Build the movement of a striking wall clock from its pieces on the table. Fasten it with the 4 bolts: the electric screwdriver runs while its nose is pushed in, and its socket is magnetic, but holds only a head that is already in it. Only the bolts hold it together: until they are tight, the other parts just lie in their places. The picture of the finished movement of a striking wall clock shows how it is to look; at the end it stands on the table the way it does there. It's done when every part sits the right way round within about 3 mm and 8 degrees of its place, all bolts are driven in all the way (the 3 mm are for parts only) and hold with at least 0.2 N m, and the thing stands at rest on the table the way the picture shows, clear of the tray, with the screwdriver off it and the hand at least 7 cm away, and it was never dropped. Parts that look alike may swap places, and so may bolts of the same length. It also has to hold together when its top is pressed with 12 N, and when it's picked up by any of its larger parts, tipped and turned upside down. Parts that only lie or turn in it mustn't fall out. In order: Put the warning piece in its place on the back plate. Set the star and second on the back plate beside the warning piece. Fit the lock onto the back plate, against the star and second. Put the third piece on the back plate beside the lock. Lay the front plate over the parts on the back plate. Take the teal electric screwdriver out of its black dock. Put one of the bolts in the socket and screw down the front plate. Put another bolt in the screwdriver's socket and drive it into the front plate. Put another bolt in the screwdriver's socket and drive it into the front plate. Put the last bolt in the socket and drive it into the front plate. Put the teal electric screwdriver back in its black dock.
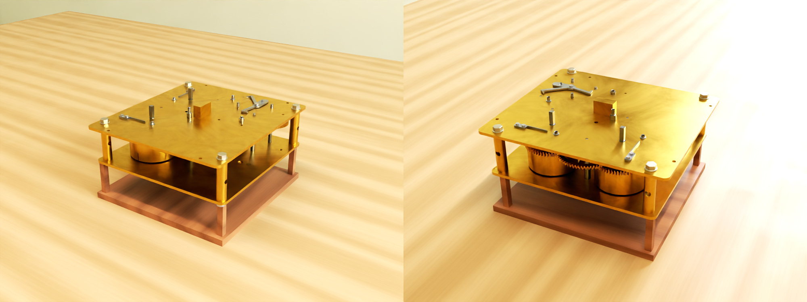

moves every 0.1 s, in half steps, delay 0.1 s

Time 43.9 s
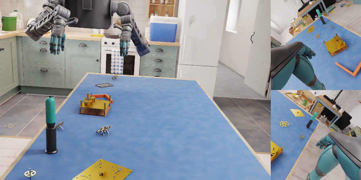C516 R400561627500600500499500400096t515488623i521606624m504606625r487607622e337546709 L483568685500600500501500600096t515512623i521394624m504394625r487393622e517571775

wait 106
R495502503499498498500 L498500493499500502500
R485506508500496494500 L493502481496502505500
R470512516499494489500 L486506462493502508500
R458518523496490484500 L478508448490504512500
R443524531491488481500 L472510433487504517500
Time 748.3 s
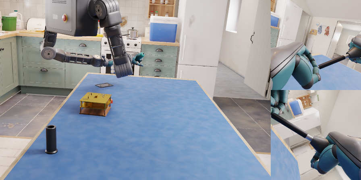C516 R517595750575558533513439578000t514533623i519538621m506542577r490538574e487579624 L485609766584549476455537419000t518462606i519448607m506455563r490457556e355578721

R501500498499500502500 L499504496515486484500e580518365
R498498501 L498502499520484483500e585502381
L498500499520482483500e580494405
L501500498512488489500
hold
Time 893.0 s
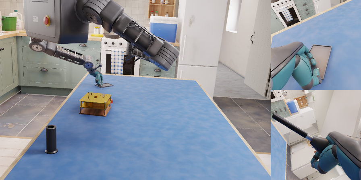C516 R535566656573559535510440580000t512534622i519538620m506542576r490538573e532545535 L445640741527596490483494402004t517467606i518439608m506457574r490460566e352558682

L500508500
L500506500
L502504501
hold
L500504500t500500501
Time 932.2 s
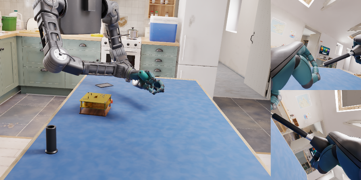C516 R527596586546559434580440503000t512534622i519538620m506542576r490538573e412562566 L539611623514537408417556510000t518460606i519450608m506456566r490458559e471578742

B499502496
B499501496
B499501498
hold
B500501499
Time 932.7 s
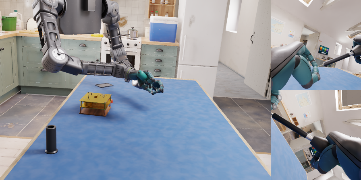C516 R526596586546559433580440502000t512534622i519538620m506542576r490538573e410562567 L538611622513537408418556511000t518460606i519450608m506456566r490458559e472578742

B500501497
B498502495
B498503493
B498504491
B497504490
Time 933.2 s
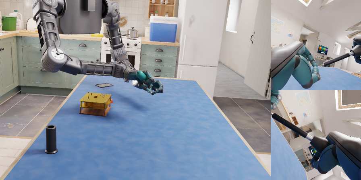C516 R525596585544559432580440501000t512534622i519538620m506542576r490538573e409562568 L537611621511537408418556512000t518460606i519450608m506456566r490458559e473578742

B496504488
B496505486
B496506485
B495507484
B494507483
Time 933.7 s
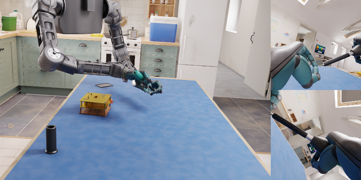C516 R520596583541559430580440496000t512534622i519538620m506542576r490538573e403562573 L534611618506537407419556516000t518460606i519450608m506456566r490458559e477578743

B494507482
B495506482
B495506482
B495506483
B495506483
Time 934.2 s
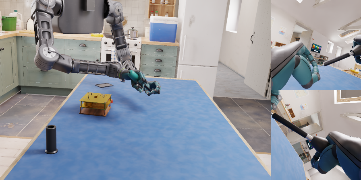C516 R514596581536559428580440491000t512534622i519538620m506542576r490538573e396562578 L530611615500537407420556522000t518460606i519450608m506456566r490458559e482578743

B495506484
B495505485
B495504486
B496504488
B497504489
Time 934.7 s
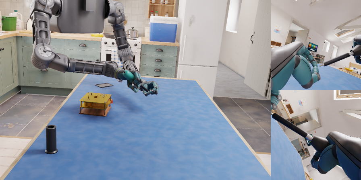C516 R508596579532559426579440487000t512534622i519538620m506542576r490538573e391562583 L526611612495537407421556526000t518460606i519450608m506456566r490458559e485578743

B497503491
B497502493
B498501495
hold
hold
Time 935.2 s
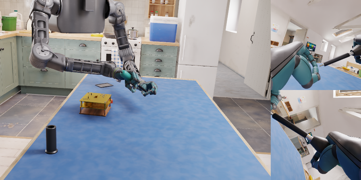C516 R505596578530559425579440485000t512534622i519538620m506542576r490538573e388562585 L525611611493537407422556528000t518460606i519450608m506456566r490458559e486578743

Ri506477483 B500501498
B499502496
B498502494
B497502492
B496503490
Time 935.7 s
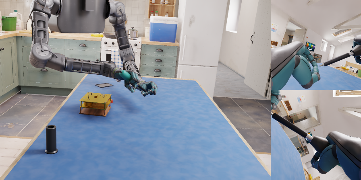C516 R504596578529559425578440484000t512534622i519538620m506542576r490538573e387562585 L524611610492537407422556529000t518460606i519450608m506456566r490458559e487578743

B496504488
B496504487
B495504486
B495504484
B495505483
